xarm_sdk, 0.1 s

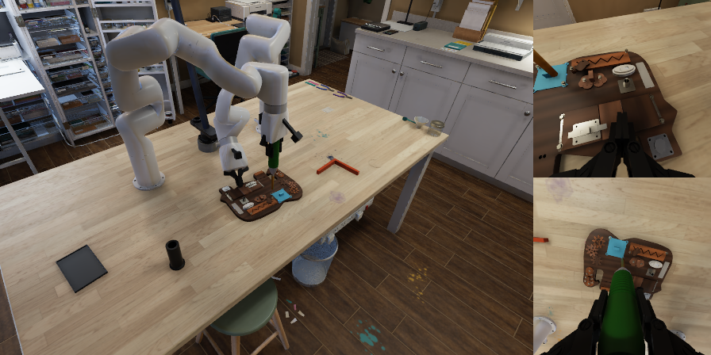R 457 -7 231, 1 1 -100, 14 -99 -1, 37. L 343 -79 46, 73 -26 -63, -33 -94 1, 0. Camera 1099 -630 826, -57 53 -63, 66 75 2
right.set_servo_cartesian([456.9, -6.6, 231.1, -179.7, -0.7, 8.1])
right.set_gripper_position(353)
left.set_servo_cartesian([343.4, -79.0, 45.7, 179.5, -50.6, -18.9])
left.set_gripper_position(0)

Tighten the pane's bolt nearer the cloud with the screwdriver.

right.set_servo_cartesian([457.5, -7.5, 231.5, -179.8, -0.7, 8.1])
right.set_gripper_position(4)
left.set_servo_cartesian([342.5, -77.7, 36.8, 179.6, -49.9, -19.2])
left.set_gripper_position(1)
